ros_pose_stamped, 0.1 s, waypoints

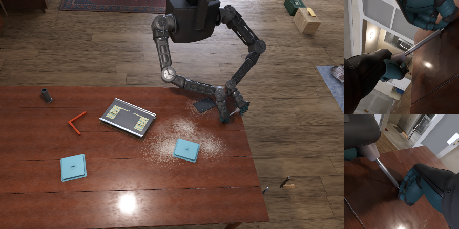R 600 34 -4, 1 0 -100, 100 7 1, 0, tips 17 41 106, 19 50 107, 6 45 63, -10 43 56. L 615 194 27, 56 39 -73, -83 26 -50, 0, tips 36 -63 103, 20 -35 70, 5 -33 70, -9 -31 65. Base. Camera 1383 -776 1419, -53 28 -80, 36 93 8
right_pose: {position: {x: 0.6004, y: 0.0341, z: -0.0045}, orientation: {x: 0.682, y: 0.731, z: 0.003, w: 0.001}}
right_gripper: {position: 0.0000}
right_thumb: {thumb_x: 0.0172, thumb_y: 0.0409, thumb_z: 0.1060}
right_index: {index_x: 0.0195, index_y: 0.0501, index_z: 0.1072}
right_middle: {middle_x: 0.0061, middle_y: 0.0446, middle_z: 0.0629}
right_ring: {ring_x: -0.0104, ring_y: 0.0435, ring_z: 0.0561}
left_pose: {position: {x: 0.6148, y: 0.1935, z: 0.0268}, orientation: {x: -0.607, y: 0.704, z: -0.039, w: 0.366}}
left_gripper: {position: 0.0000}
left_thumb: {thumb_x: 0.0357, thumb_y: -0.0629, thumb_z: 0.1030}
left_index: {index_x: 0.0196, index_y: -0.0353, index_z: 0.0703}
left_middle: {middle_x: 0.0051, middle_y: -0.0335, middle_z: 0.0704}
left_ring: {ring_x: -0.0094, ring_y: -0.0307, ring_z: 0.0648}
base: {forward: 0.0000, left: 0.0000, turn_left: 0.000}

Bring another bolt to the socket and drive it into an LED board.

right_pose: {position: {x: 0.5999, y: 0.0341, z: -0.0059}, orientation: {x: 0.682, y: 0.731, z: 0.004, w: -0.003}}
right_thumb: {thumb_x: 0.0214, thumb_y: 0.0612, thumb_z: 0.0909}
right_index: {index_x: 0.0239, index_y: 0.0321, index_z: 0.0926}
right_middle: {middle_x: 0.0060, middle_y: 0.0447, middle_z: 0.0628}
right_ring: {ring_x: -0.0103, ring_y: 0.0435, ring_z: 0.0561}
left_pose: {position: {x: 0.6129, y: 0.2095, z: 0.0370}, orientation: {x: -0.607, y: 0.704, z: -0.039, w: 0.366}}
left_thumb: {thumb_x: 0.0346, thumb_y: -0.0636, thumb_z: 0.1029}
left_index: {index_x: 0.0215, index_y: -0.0442, index_z: 0.0573}
left_middle: {middle_x: 0.0051, middle_y: -0.0474, middle_z: 0.0603}
left_ring: {ring_x: -0.0107, ring_y: -0.0427, ring_z: 0.0516}
